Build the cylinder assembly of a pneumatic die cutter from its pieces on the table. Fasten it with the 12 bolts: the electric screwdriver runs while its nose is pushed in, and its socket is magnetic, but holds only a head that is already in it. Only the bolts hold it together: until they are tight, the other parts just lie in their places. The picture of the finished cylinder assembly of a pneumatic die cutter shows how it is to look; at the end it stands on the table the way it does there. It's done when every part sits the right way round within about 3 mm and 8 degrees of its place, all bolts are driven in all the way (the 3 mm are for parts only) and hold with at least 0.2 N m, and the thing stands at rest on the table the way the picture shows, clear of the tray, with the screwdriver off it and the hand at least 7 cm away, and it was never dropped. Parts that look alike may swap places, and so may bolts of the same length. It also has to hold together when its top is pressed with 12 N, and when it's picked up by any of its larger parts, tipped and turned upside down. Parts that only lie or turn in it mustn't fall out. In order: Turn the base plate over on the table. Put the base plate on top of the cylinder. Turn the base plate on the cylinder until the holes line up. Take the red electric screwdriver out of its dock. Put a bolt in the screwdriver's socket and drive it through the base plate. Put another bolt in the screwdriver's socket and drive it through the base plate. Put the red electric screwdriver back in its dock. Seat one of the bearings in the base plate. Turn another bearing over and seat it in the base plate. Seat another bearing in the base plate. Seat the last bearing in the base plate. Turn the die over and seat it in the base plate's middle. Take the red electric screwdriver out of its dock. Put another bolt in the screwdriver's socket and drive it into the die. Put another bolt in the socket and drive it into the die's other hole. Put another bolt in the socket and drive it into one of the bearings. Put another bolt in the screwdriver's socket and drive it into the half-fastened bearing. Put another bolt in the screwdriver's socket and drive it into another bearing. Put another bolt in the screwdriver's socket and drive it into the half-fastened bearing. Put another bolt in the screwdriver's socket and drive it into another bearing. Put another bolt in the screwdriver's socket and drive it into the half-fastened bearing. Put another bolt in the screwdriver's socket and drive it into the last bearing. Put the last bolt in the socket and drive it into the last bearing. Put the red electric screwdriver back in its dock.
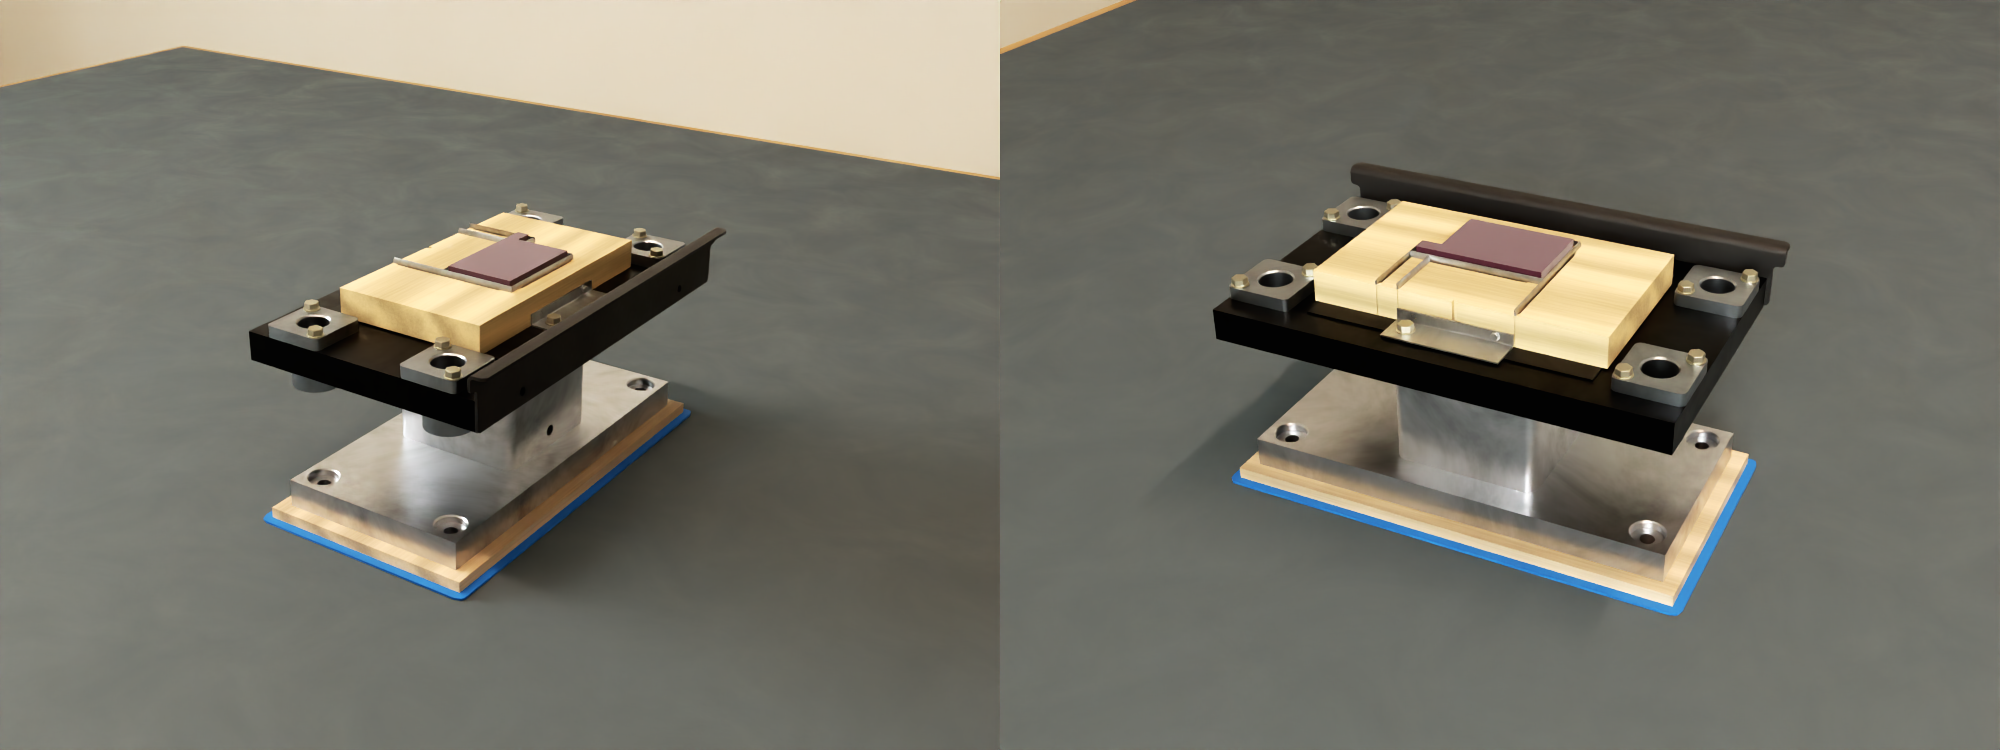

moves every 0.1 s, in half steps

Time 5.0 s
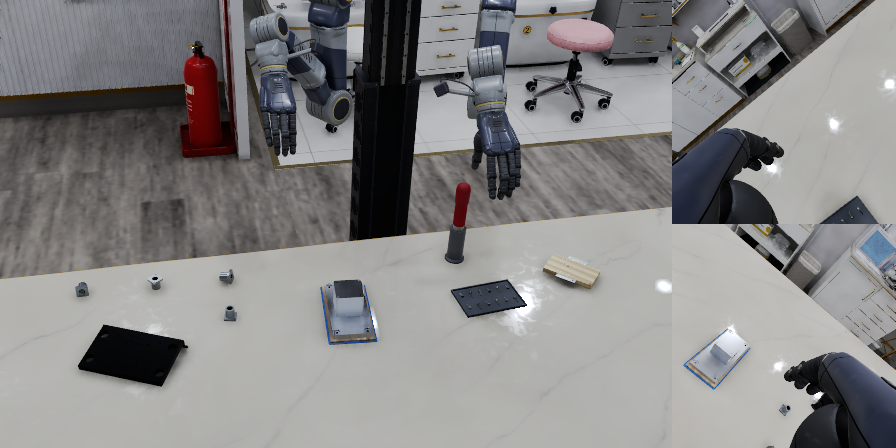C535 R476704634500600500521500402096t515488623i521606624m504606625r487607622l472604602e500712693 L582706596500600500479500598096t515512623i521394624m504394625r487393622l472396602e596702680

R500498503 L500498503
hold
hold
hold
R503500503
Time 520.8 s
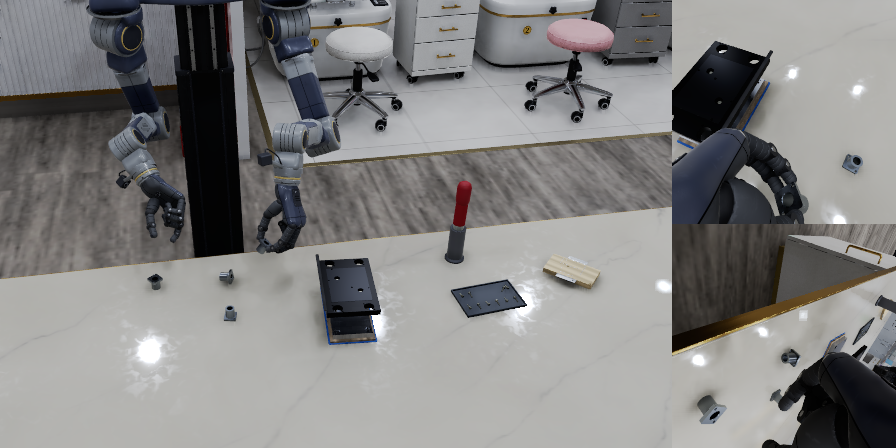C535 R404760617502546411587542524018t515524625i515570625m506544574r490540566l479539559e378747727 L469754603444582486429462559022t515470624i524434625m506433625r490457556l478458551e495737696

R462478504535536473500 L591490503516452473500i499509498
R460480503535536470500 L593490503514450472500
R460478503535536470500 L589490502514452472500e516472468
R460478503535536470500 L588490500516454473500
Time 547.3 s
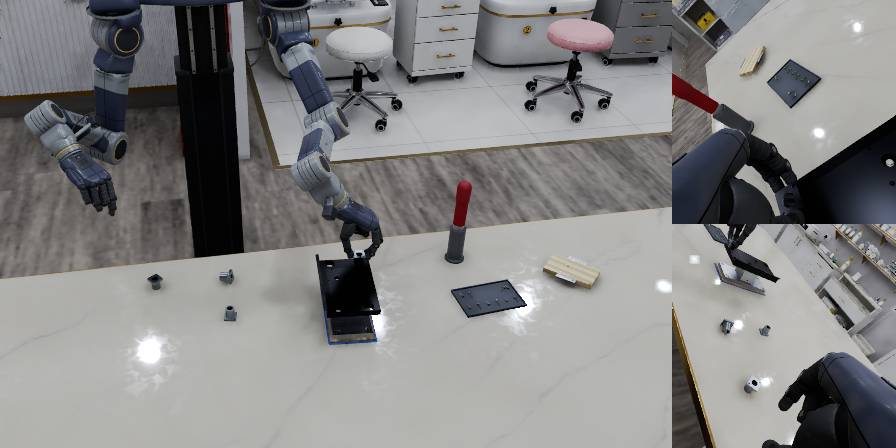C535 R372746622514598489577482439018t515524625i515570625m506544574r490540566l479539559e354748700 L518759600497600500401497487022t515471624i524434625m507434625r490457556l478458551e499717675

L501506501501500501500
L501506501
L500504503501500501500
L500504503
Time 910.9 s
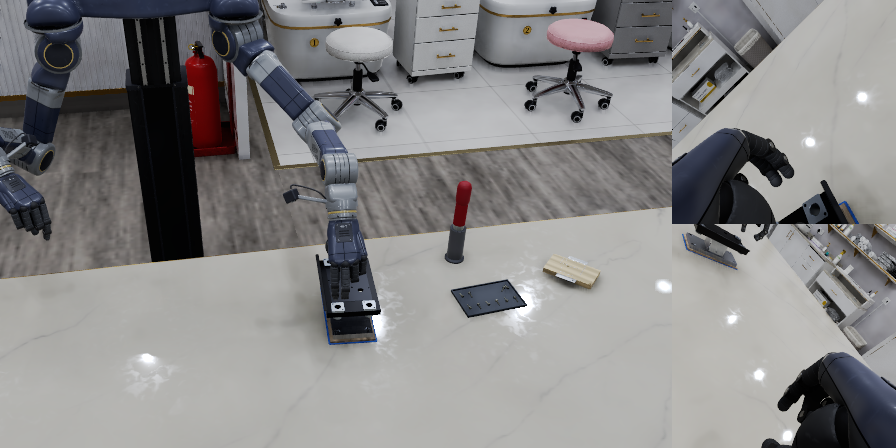C535 R343746597514598489577482439017t516525624i516569626m506544574r490540566l478539559e312744679 L506749560502600499489501599042t515482625i524425625m506425625r490460566l479461560e493711663

L499478504
L499488504
L499494504
hold
hold
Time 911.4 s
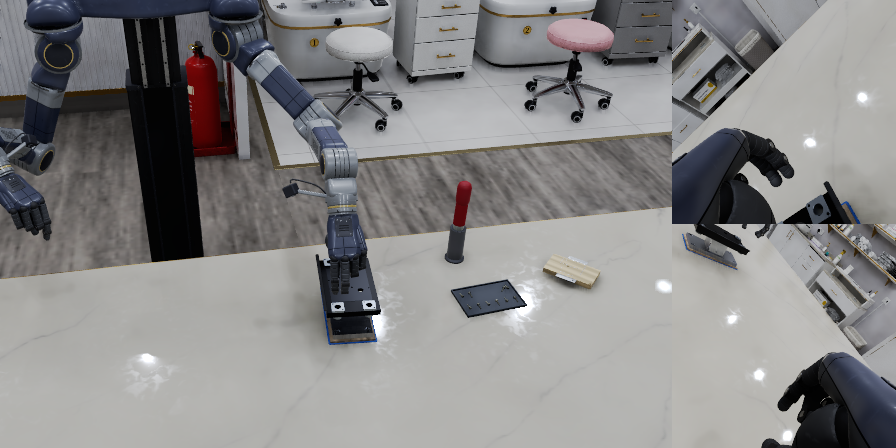C535 R343746597514598489577482439017t516525624i516569626m506544574r490540566l478539559e312744679 L506747561502600500489501599042t515482625i524425625m506425625r490460566l479461560e493711663

hold
hold
B500503500
B501508500
B503516500
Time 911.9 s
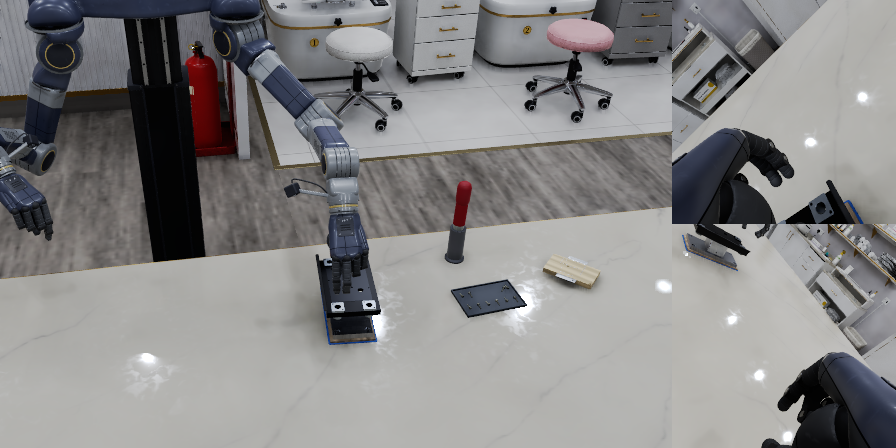C535 R344746597514598489577482439017t516525624i516569626m506544574r490540566l478539559e313744679 L508747561503600500489501599042t515482625i524425625m506425625r490460566l479461560e495711663

B504523500
B505530500
B506536500
B507542500
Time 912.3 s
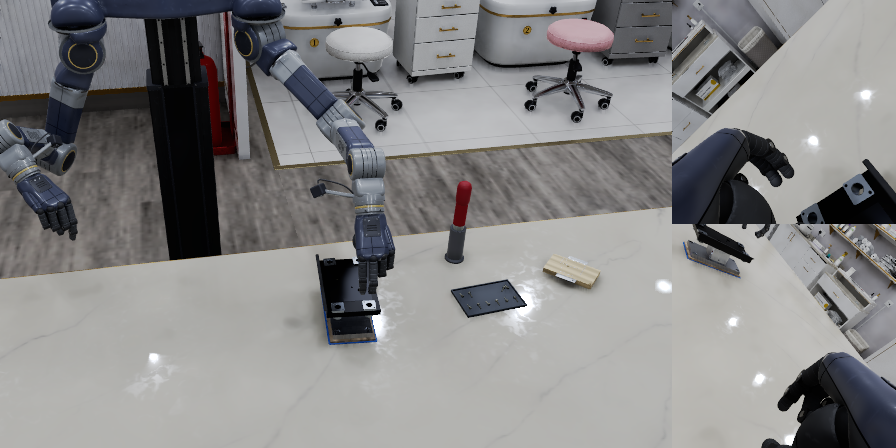C535 R359746598514598489577482439017t516525624i516569626m506544574r490540566l478539559e326744680 L522747561503600500489501599042t515482625i524425625m506425625r490460566l479461560e507711663

B508547500
B509553500
B509557500
B510561500
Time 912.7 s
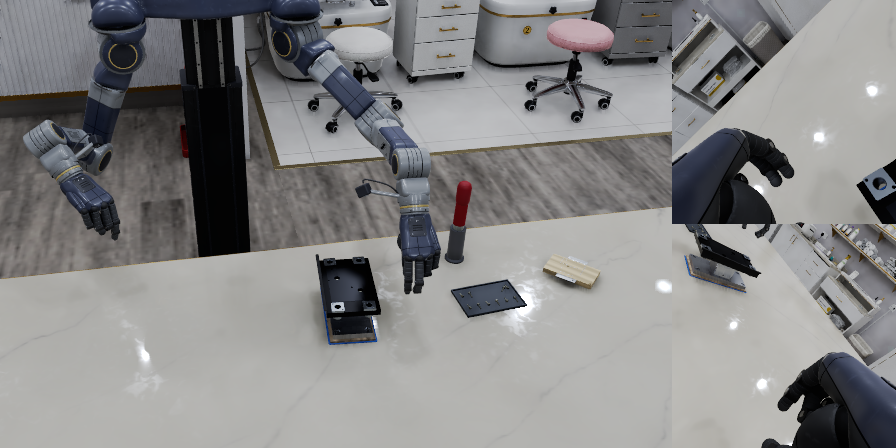C535 R383746599514598489577482439017t516525624i516569626m506544574r490540566l478539559e349744681 L546747562503600500489501599042t515482625i524425625m506425625r490460566l479461560e530711664

B511564500
B511567499
B511569499
B512571500
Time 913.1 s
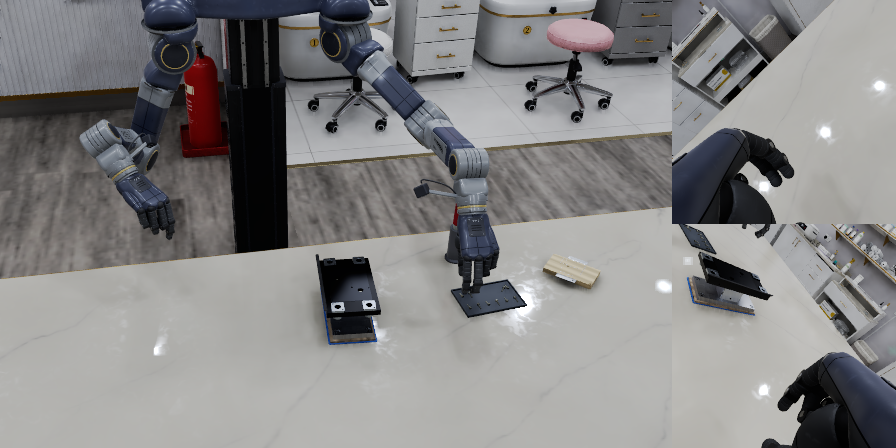C535 R413746600514598489577482439017t516525624i516569626m506544574r490540566l478539559e378744682 L576747563502600500489501599042t515482625i524425625m506425625r490460566l479461560e560711665

B512571500
B512570500
B511569500
B511567500
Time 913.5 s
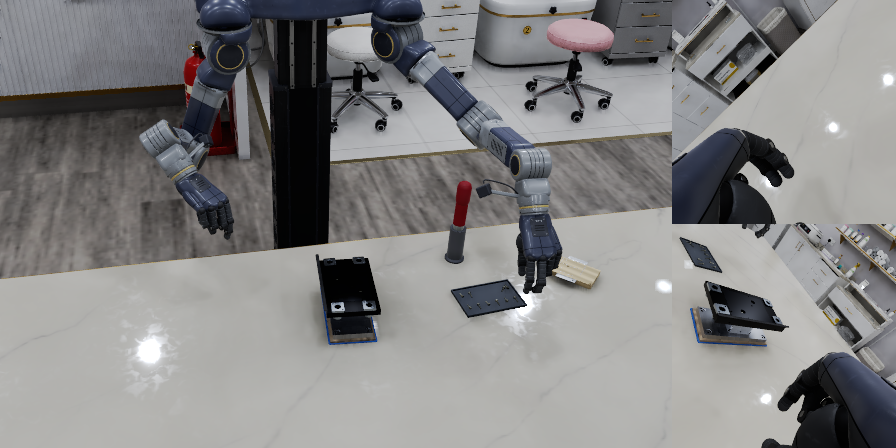C535 R444746601514598489577482439017t516525624i516569626m506544574r490540566l478539559e409744683 L608747564502600500489501599042t515482625i524425625m506425625r490460566l479461560e591711666

B511565500
B510562500
B509558500
B509553500
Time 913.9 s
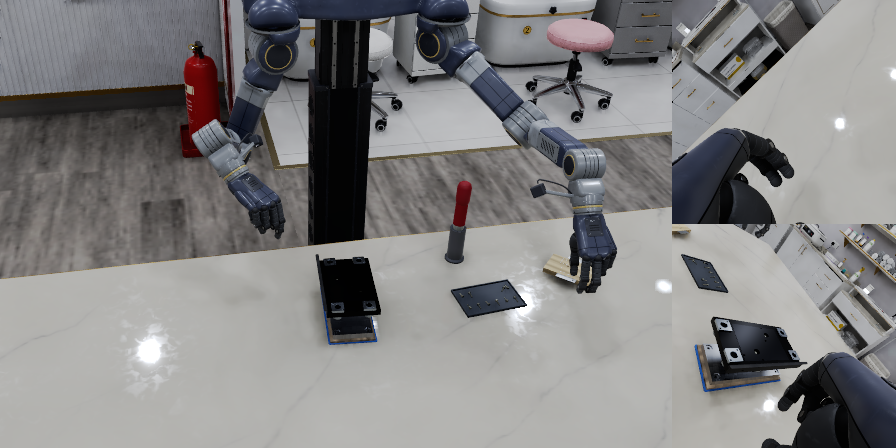C535 R471746602514598489577482439017t516525624i516569626m506544574r490540566l478539559e437744684 L635747565502600500489501599042t515482625i524425625m506425625r490460566l479461560e619711667

B509549500
B507543500
B506537499
B505531500
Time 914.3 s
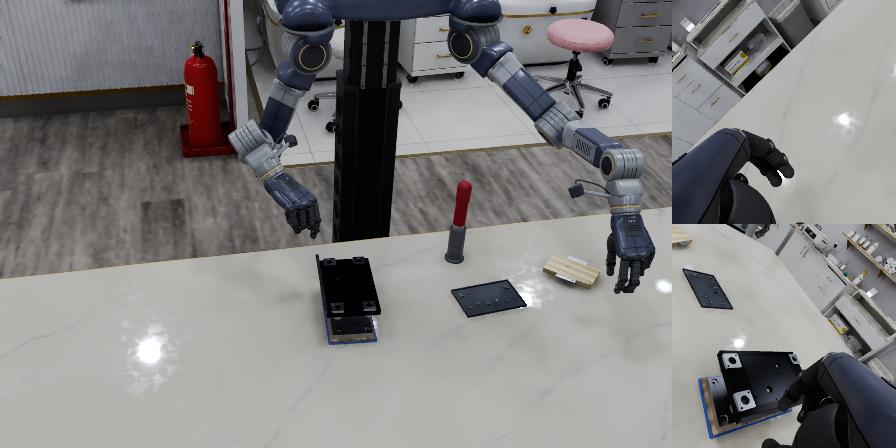C535 R489746603514598489577482439017t516525624i516569626m506544574r490540566l478539559e457744685 L653747566502600499489501599042t515482625i524425625m506425625r490460566l479461560e638711668

B504524500
B503517500
B502510500
hold
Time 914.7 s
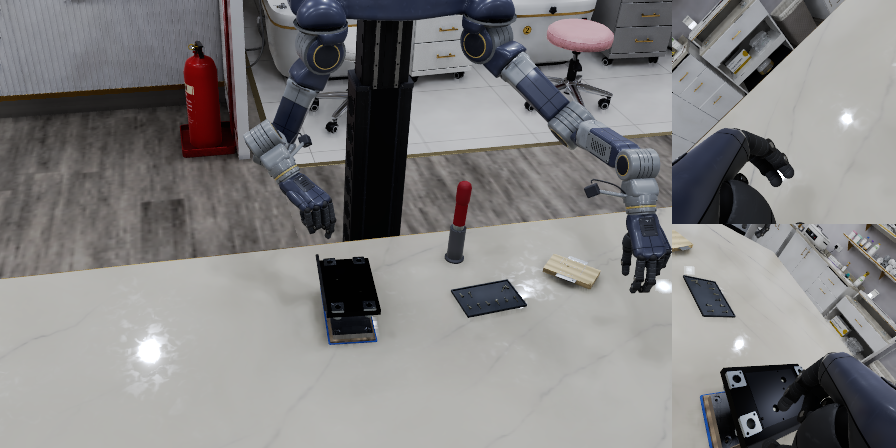C535 R496746603514598489577482439017t516525624i516569626m506544574r490540566l478539559e465744685 L660747566502600500489501599042t515482625i524425625m506425625r490460566l479461560e646711668

hold
hold
hold
hold
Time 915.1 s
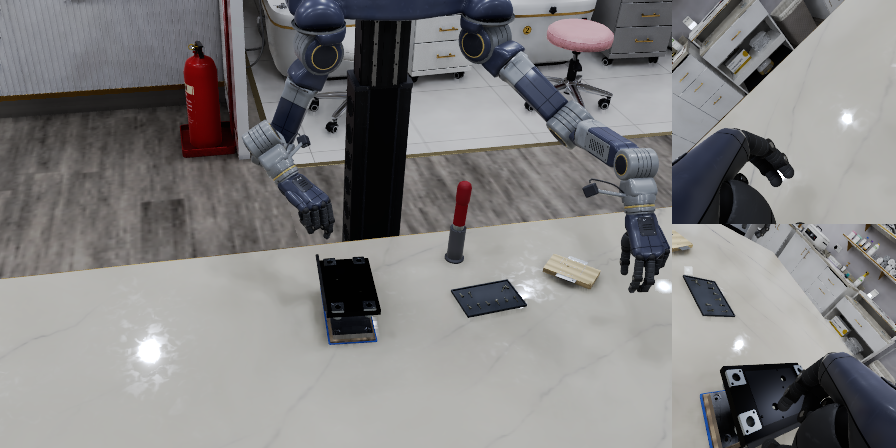C535 R495746603514598489577482439017t516525624i516569626m506544574r490540566l478539559e465744685 L659747566502600500489501599042t515482625i524425625m506425625r490460566l479461560e646711668

hold
hold
hold
hold
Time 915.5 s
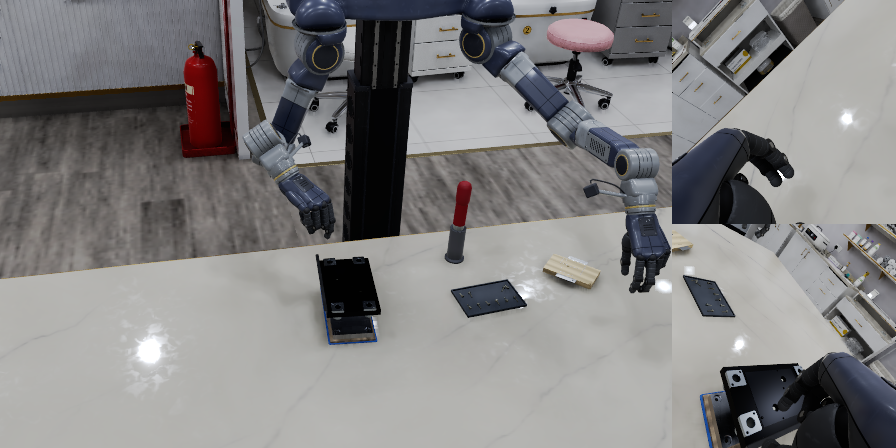C535 R496746603514598489577482439017t516525624i516569626m506544574r490540566l478539559e465744685 L659747566502600500489501599042t515482625i524425625m506425625r490460566l479461560e646711668

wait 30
Rt499499501i499502500m500500501
Rt499491502i500511502m500501511
Rt499479502i503523502m499513534
Rt500470499i507530499m498543547
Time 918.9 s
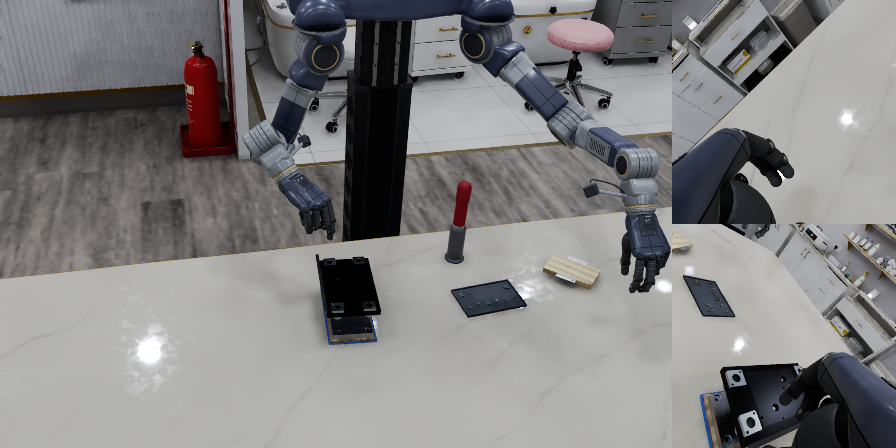C535 R496746603514598489577482439033t515515626i516582628m506545589r490540566l478539559e465744685 L659747566502600500489501599042t515482625i524425625m506425625r490460566l479461560e646711668

Rt501473497i506522497m499557537
Ri505513497m502543516
Rt500492498m502525501
Rm502510499
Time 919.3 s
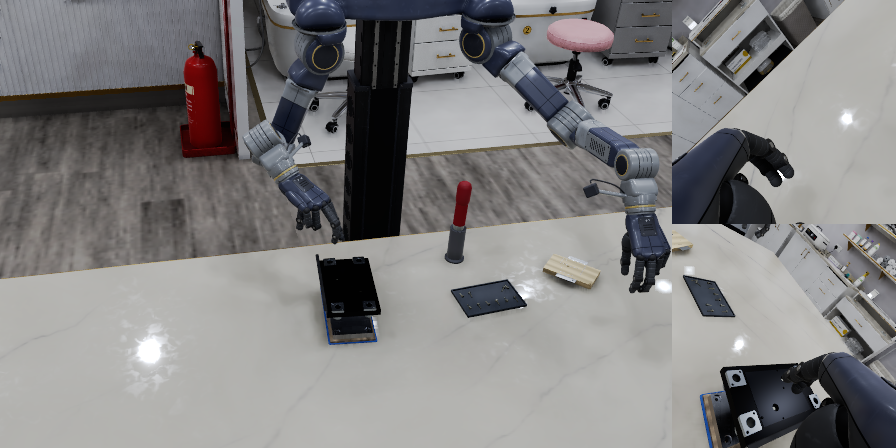C535 R496746603514598489577482439096t515489623i523604625m506600626r490540566l478539559e465744685 L659747566502600500489501599042t515482625i524425625m506425625r490460566l479461560e646711668

hold
Rm500502500
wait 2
Lm500499500
L497500508500502500500t500509500i500491500m500491500
L493504521500506500500t500517500i500483500m500483500
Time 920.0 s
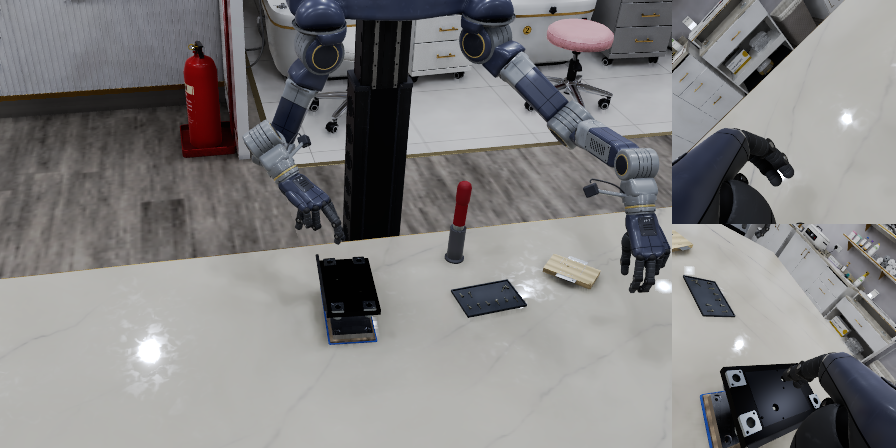C535 R496746603514598489577482439096t515487623i523605624m506606625r490540566l478539559e465744685 L659747566502600499490501599046t515484625i524423626m506422625r490460566l479461560e647711669

L487514538500512500500t500521500i500479500m500479500
L480522557500518500500
L477528573501524501500
L476528583501528501500
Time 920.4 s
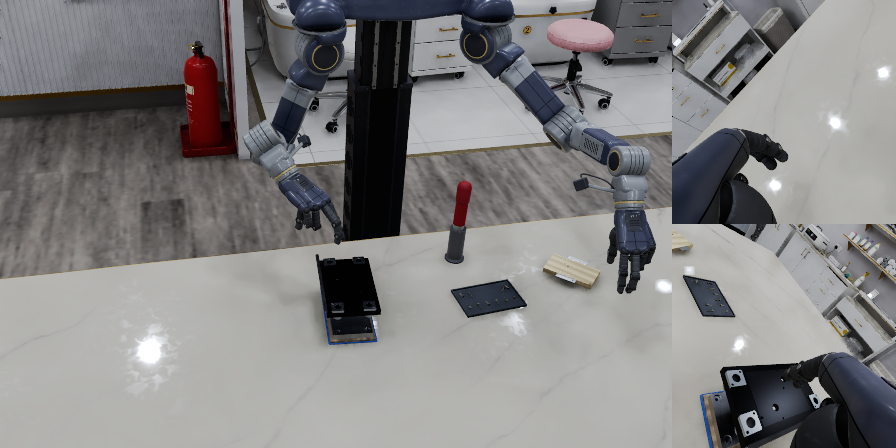C535 R496746603514598489577482439096t515487623i523605624m506606625r490540566l478539559e465744685 L655752578502600499503501600087t515504625i524402626m506402625r490460566l479461560e647719679

L473528589500530503500
L472528593500530503500e491542574
L470526595501530501500
L469526593501530501500
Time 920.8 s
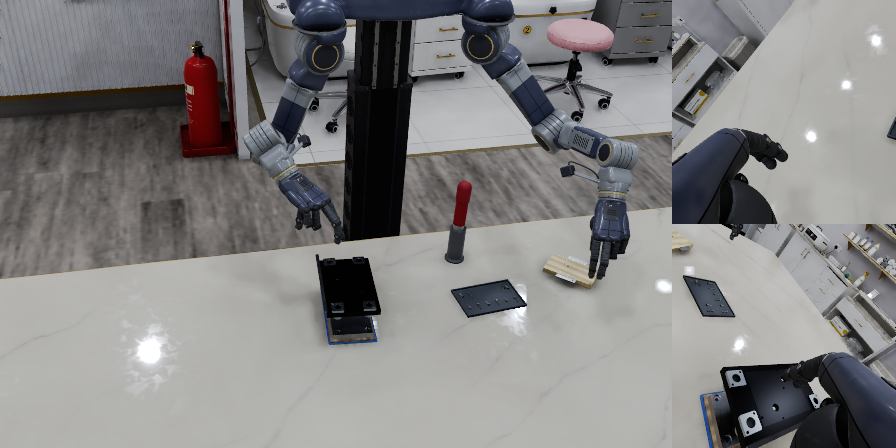C535 R496746603514598489577482439096t515487623i523605624m506606625r490540566l478539559e465744685 L649758597501600498524501597088t515505625i524402626m506402625r490460566l479461560e645730695

L470528592503530503500
L472532593504530501500
L473532592503528500500
L473528586501526501500e462526552
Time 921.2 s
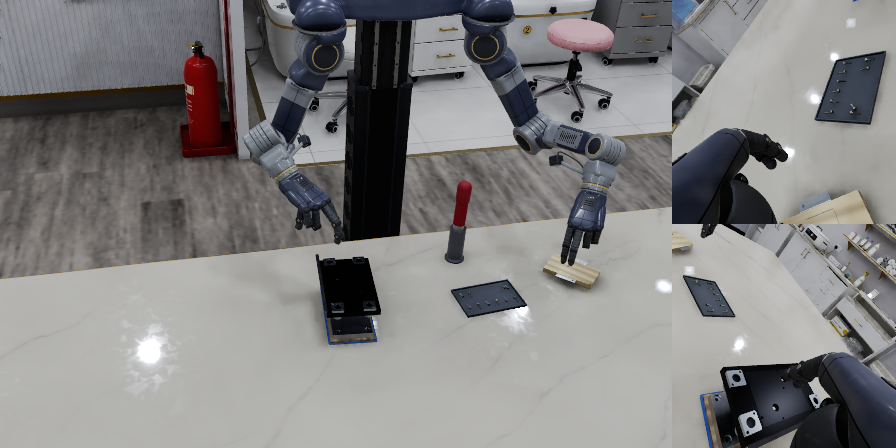C535 R496746603514598489577482439096t515487623i523605624m506606625r490540566l478539559e465744685 L643764617501600499545501589088t515505625i524402626m506402625r490460566l479461560e636738709

L479520566503520503500
L489514542501514501500
L496508521501508501500
L499502510
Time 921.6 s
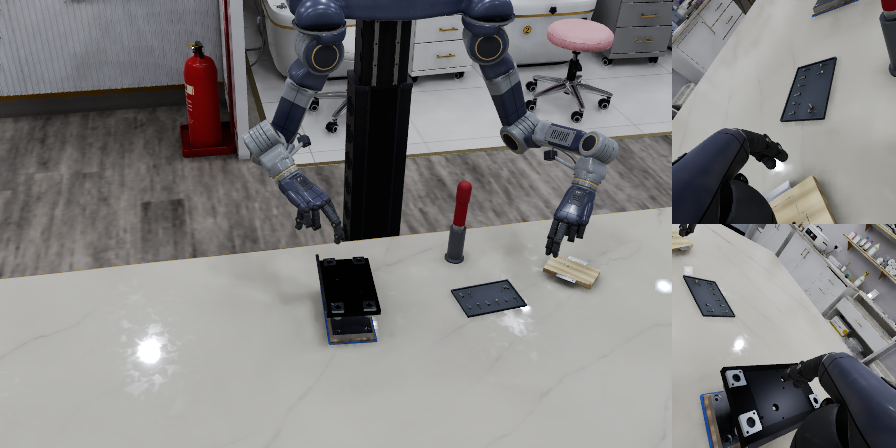C535 R495746603514598489577482439096t515487623i523605624m506606625r490540566l478539559e465744685 L640768627500600499554501584088t515505625i524402626m506402625r490460566l479461560e631741715

hold
hold
hold
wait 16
L500502500
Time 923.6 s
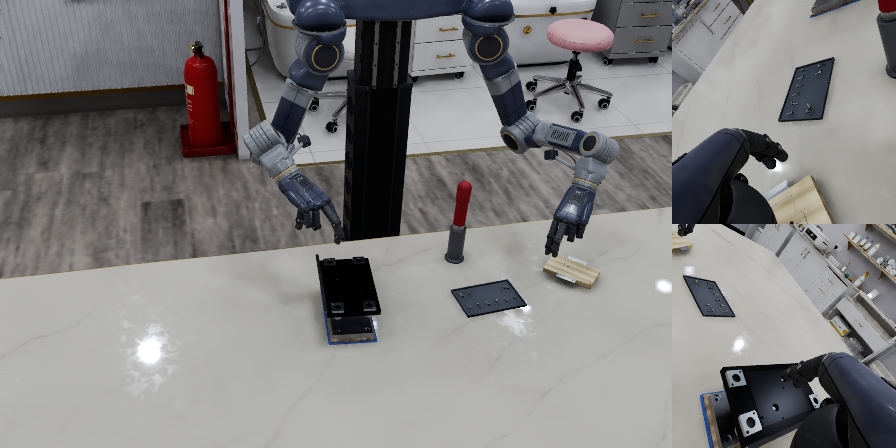C535 R496746603514598489577482439096t515487623i523605624m506606625r490540566l478539559e465744685 L640768627499600500555501584088t515505625i524402626m506402625r490460566l479461560e631741715

L499508499
L499516499501502499500
L497528497
L497536497
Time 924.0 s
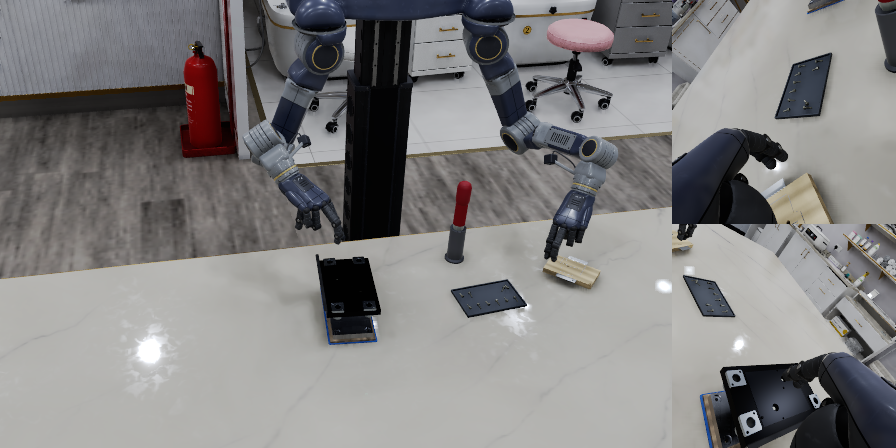C535 R496746603514598489577482439096t515487623i523605624m506606625r490540566l478539559e465744685 L640771627500600500555500583088t515505625i524402626m506402625r490460566l479461560e630741715

L497538497
L499534499499502499500
L499530499
L499526499
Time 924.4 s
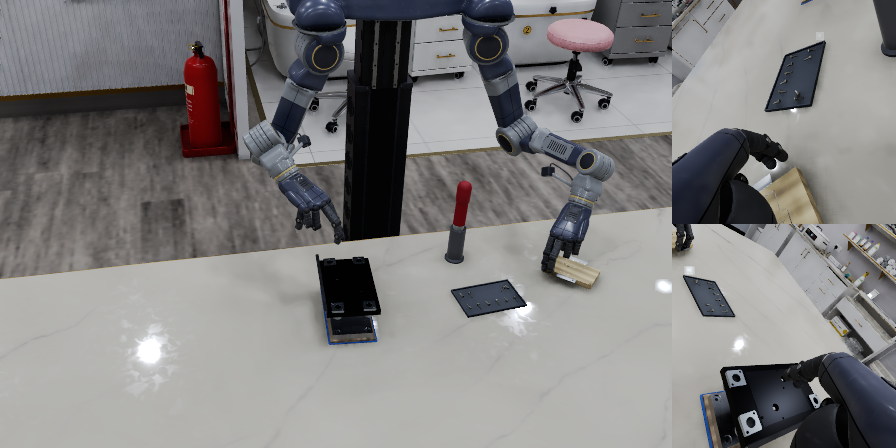C535 R496746603514598489577482439096t515487623i523605624m506606625r490540566l478539559e465744685 L639779626500600500556500583088t515505625i524402626m506402625r490460566l479461560e627742714

L500520497
L500514500
L501508501
hold
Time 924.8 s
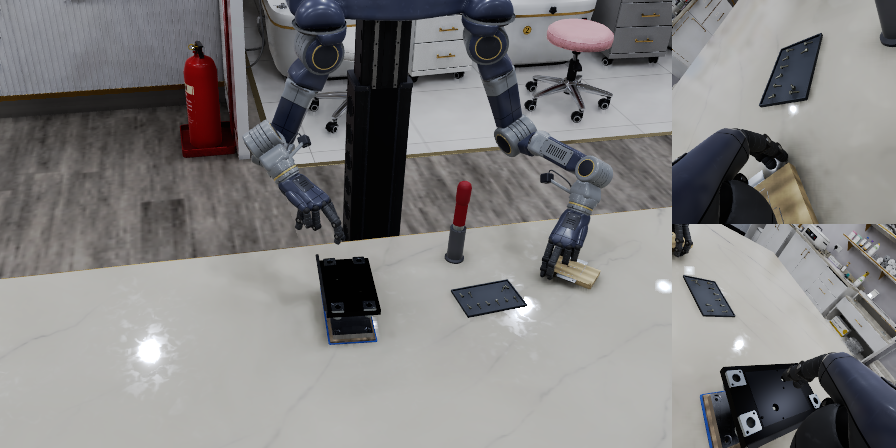C535 R496746603514598489577482439096t515487623i523605624m506606625r490540566l478539559e465744685 L640783625500600500556500583088t515505625i524402626m506402625r490460566l479461560e627743714

hold
Lt500498500i500503500m500503500
L500500503t500497500i500504500m500505500
Lt500497500i500504500m500505500
Lt500497500i500504500m500505500
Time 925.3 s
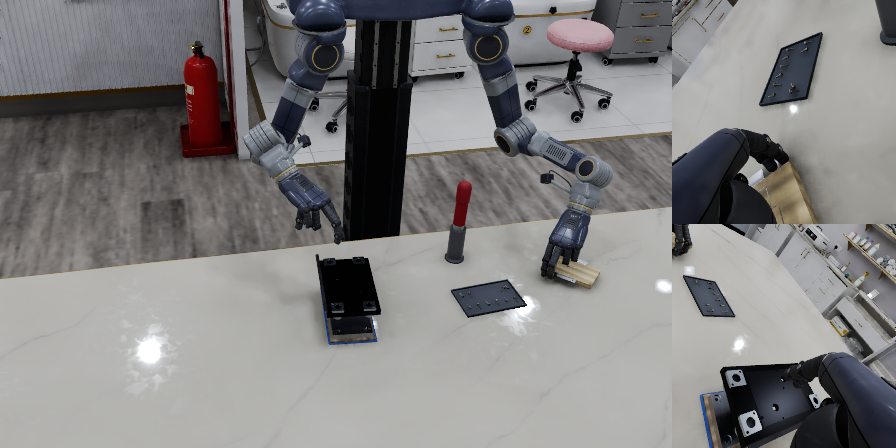C535 R496746603514598489577482439096t515487623i523605624m506606625r490540566l478539559e465744685 L640783625500600500556500583081t515502625i524406626m506406625r490460566l479461560e626743714

Lt500497500i500504500m500505500
Li500504500m500505500
Lt500497500i500504500m500505500
Li500504500m500505500
